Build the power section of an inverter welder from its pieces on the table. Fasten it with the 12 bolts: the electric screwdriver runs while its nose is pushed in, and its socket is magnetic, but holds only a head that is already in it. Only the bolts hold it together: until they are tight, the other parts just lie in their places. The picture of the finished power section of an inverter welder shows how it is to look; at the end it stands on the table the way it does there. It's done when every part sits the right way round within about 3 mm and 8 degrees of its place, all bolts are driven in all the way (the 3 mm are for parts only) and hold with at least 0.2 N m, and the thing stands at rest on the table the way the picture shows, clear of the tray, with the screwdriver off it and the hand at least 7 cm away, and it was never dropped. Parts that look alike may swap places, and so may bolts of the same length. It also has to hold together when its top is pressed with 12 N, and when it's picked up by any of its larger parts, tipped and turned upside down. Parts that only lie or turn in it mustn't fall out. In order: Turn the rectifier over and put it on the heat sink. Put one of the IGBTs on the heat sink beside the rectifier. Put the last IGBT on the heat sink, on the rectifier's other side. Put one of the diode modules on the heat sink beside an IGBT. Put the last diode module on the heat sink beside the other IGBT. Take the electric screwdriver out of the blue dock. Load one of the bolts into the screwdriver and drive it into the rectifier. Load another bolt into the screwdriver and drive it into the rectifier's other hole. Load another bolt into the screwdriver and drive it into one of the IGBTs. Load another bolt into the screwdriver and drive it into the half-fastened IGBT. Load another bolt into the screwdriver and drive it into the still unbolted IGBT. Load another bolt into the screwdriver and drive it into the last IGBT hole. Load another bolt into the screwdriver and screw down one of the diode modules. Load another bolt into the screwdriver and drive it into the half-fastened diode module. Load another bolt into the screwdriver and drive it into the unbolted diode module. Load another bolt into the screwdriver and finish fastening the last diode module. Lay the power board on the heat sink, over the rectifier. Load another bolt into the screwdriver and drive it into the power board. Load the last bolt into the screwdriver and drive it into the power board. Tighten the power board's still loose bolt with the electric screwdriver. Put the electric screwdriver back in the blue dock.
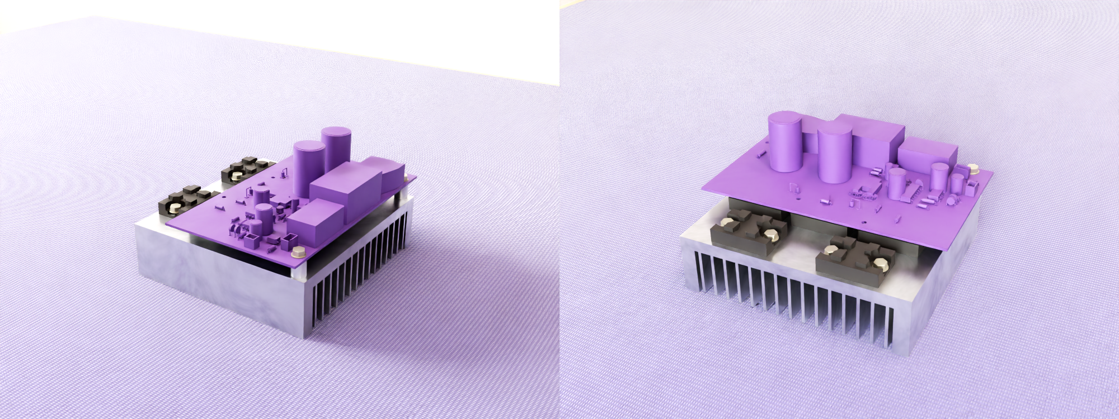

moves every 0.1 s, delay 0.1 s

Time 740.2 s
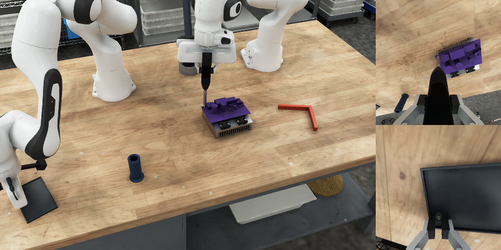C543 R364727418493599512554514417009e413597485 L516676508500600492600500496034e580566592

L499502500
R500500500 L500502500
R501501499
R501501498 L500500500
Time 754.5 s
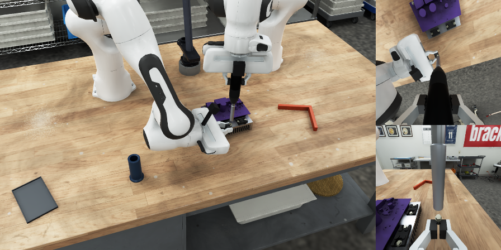C543 R537702466595510530530500405003e443594491 L536657465500599490600500496034e584570574

L499508500
L499507500
L500505500
L500504499
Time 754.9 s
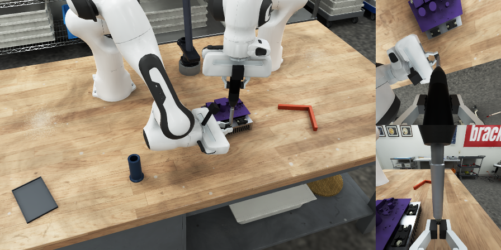C543 R537702466595510530530500405003e443594491 L536661465500600490600500496034e584571573

L500504500
L500506500
L500507500
L500508500
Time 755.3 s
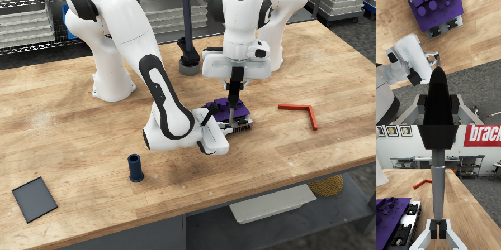C543 R537702466595510530530500405003e443594491 L536662465500600490600500496034e584571572

L501507501
L501507501
hold
hold
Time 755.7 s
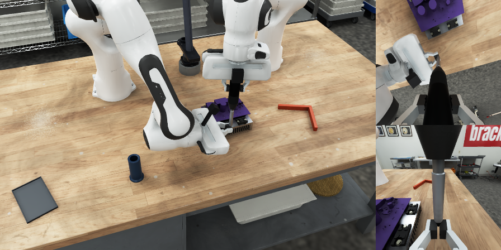C543 R537702466595510530530500405003e443594491 L536663465500600490600500496034e584571572

R500497500500499500507
L500503501
R500498500 L500501501
L500500501
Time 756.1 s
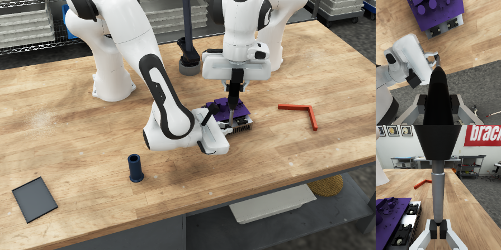C543 R537702466595510531531500405004e443594491 L536663465500599489600500496034e584571572

L500500500
L500500500
hold
hold
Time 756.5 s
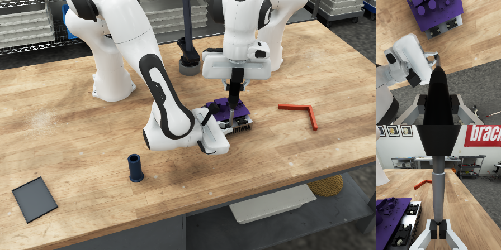C543 R537702466595510531531500405003e443594491 L536662465500599490600500496033e584571572

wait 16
R500499500500500500514
R500499500500500500513
hold
hold
R500501500
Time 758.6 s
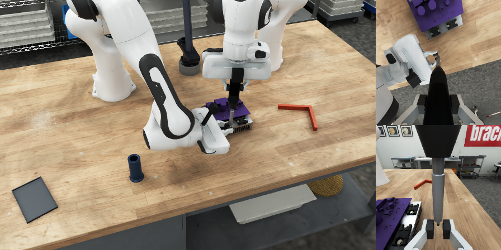C543 R537702466595510531531500405016e443594491 L536663465500600490600500496033e584571572

hold
R499501500
R497500499 L499497500
R493499498499500499500 L499494501
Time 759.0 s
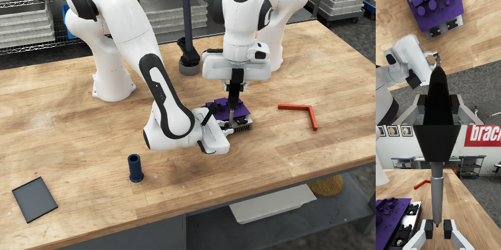C543 R537702466595510531531500405016e443594491 L536663465500600490600500496033e584571572

R489497496498500499500 L500491501
R484495495494500498500 L501490504
R481491494489500496500 L503491509
R479487494482500494508 L504493516
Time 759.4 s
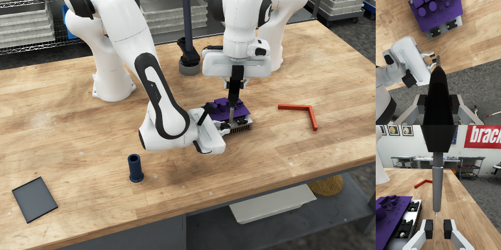C543 R533701464595510530531496405016e441593492 L536660466500600490600500496033e584571574

R479483494476499493500 L506496523
R478481494472498491523 L507499532
R479481494469498490500 L508502539
R478482493467499490515 L509503543
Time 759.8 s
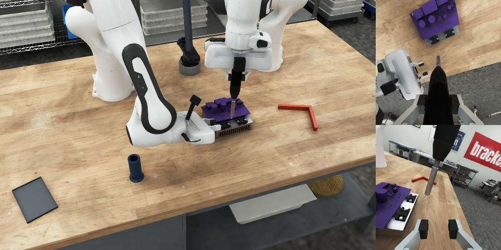C543 R524694462595509528530462412037e436587496 L538659475499599490600500496033e584567583

R479483494467499490500 L509504545
R478484493467499490504 L510504547
R479485494467499490500 L511505548
R479484493467499491500 L512505547
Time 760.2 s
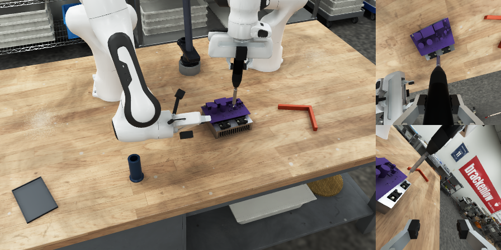C543 R513686459597508525520418447056e431580502 L543661497499599490600500496033e585564606

R480485493467499491500 L512505545
R480485493467499491500 L511506541
R480486494467499491500 L508508534
R479487494467500491500 L506511525
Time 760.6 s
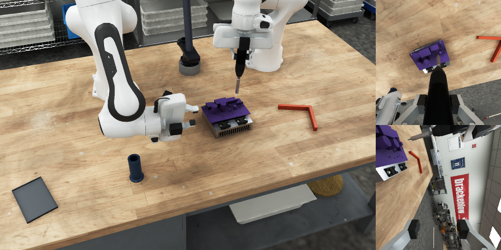C543 R506681456597507523510401487056e428578506 L547663513499599489600500496033e587565620

R478487494467500492500 L503514516
R478486494467500492500 L501515508
R477485493467500492500 L500515503
R478486493467500492500 L500512501
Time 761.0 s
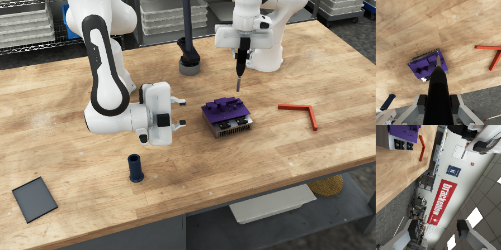C543 R496674454598505519496409541056e424574511 L549670520500599490600500496033e588566623

R479486493466501493500 L500509501
R479486493466501493500 L499505500
R478488492466501493500 L499503500
R479490492467500493500 L500501500
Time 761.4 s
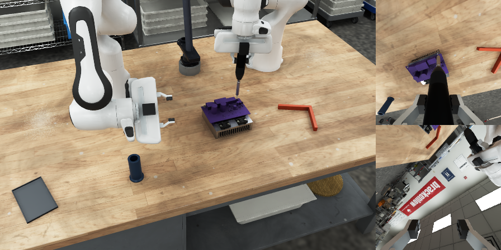C543 R488669451599503517489436576056e422572514 L549673521500600490600500496033e587565621

R480491492468501493500
R481492493471501494500
R485494496475501495500
R489496497481501497500
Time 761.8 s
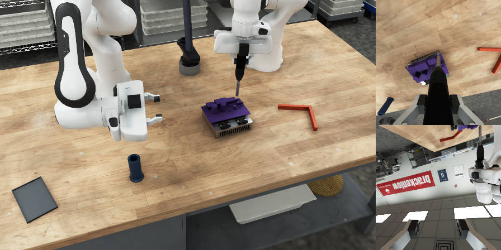C543 R479665448599501514486484598056e419572516 L549674521500600490600500496033e587565621

R492498499488500498500
R496498499494500499500
R499499500498500499500
hold
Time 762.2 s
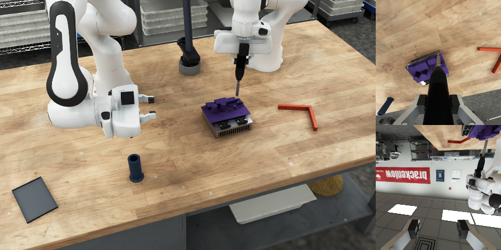C543 R476664447599500514486500599056e419571516 L549674521500600490600500496033e587565621

hold
hold
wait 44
L500498500
L500496500
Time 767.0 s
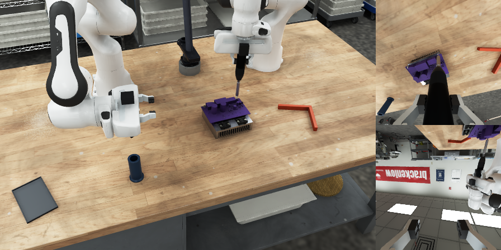C543 R476664447599500514486500599056e419572516 L549674521500600490600500496033e587565621

L500495500
L500495499
L500498498
L500501497
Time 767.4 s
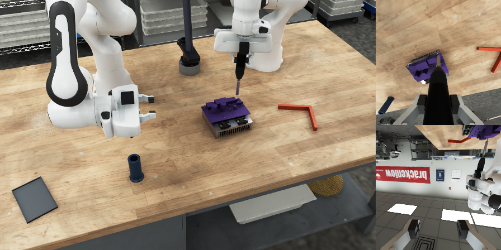C543 R476664447599500514486500599056e419572516 L548672520500599490600500496033e587565622

L500503498
L500503499499500500500
hold
hold
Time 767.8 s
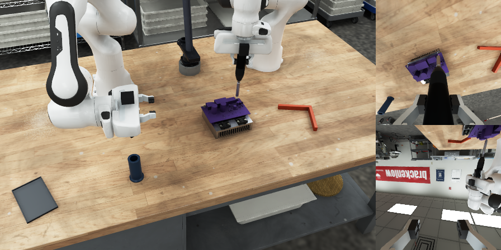C543 R476664447599500514486500599056e419572516 L549674520500599489600500496033e587565620

hold
hold
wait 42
L501500501
L501501501
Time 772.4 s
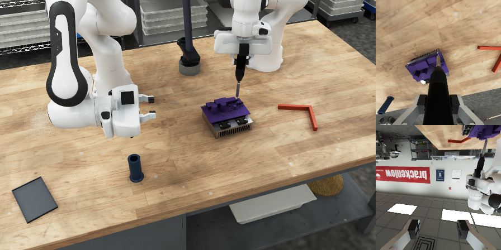C543 R476664447599500514486500599056e419572516 L549674520500599489600500496033e587565620

L500502500
L500502500
L500502500
L500502500
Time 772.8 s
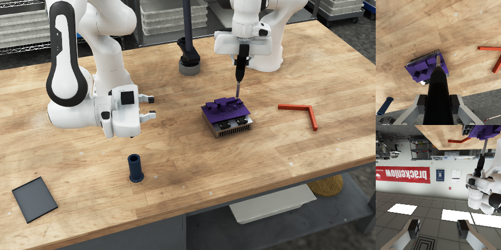C543 R476664447599500514486500599056e419572516 L549675520500599489600500496033e587565620

L500502501
L500502501
L499503501
L500503501
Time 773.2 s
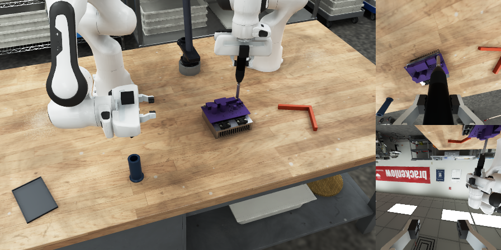C543 R476664447599500514486500599056e419572516 L549676520500599489600500496033e587565619

L500502501
L500501501
L500501501501500500500
hold
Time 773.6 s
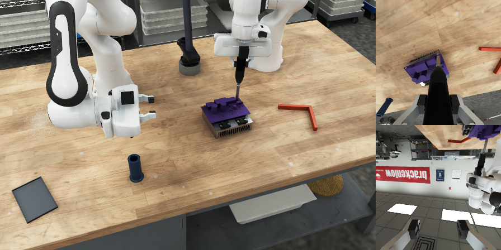C543 R476664447599500514486500599056e419572516 L549677520500599489600500496033e586565619

hold
hold
hold
hold
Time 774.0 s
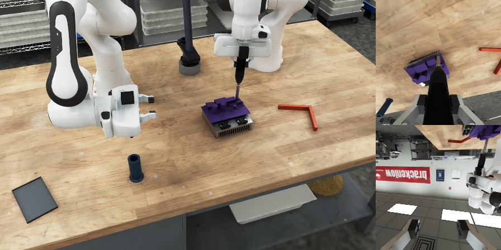C543 R476664447599500514486500599056e419572516 L549677520499599489600500496033e587565619

L500502500
L500504500
L500506500
L500506500
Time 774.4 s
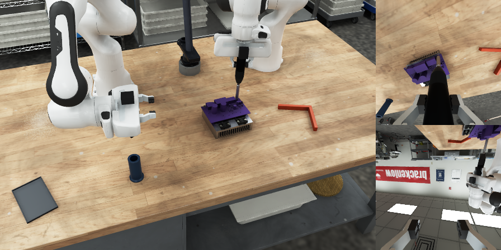C543 R476664447599500514486500599056e419572516 L549678520500599490600500496033e586565618

L500506501
hold
hold
L500505500
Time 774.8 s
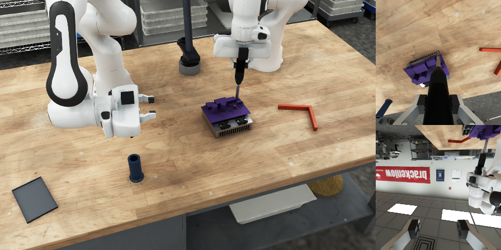C543 R476664447599500514486500599056e419572516 L548678520500599490600500496033e586565617

L501506500
hold
hold
L500506501
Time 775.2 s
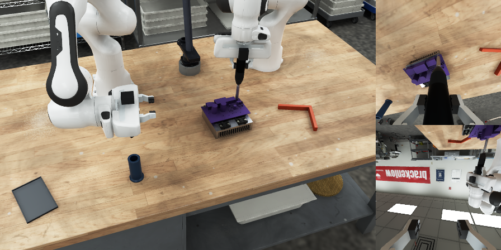C543 R476664447599500514486500599056e419572516 L549678520500600490600500496033e586565617

hold
hold
hold
L501506500
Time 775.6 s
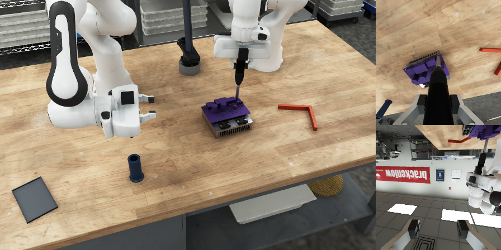C543 R476664447599500514486500599056e419572516 L549679520500599490600500496033e586565617

hold
L500506501
hold
L500506501
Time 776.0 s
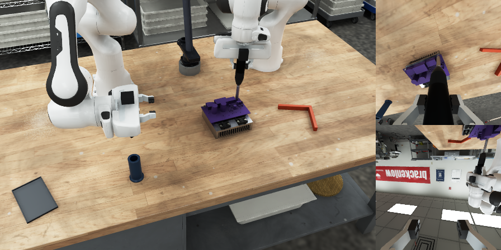C543 R476664447599500514486500599056e419572516 L548679520500599490600500496033e586565617

L501506501
hold
hold
hold
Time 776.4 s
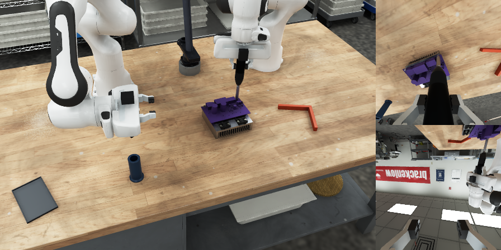C543 R476664447599500514486500599056e419572516 L549679520500599490600500496033e586565616

hold
hold
hold
hold
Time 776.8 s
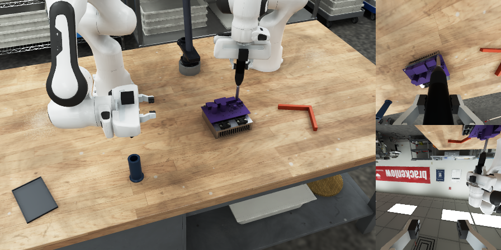C543 R476664447599500514486500599056e419572516 L549679520500599490600500496033e586565616

hold
hold
hold
hold
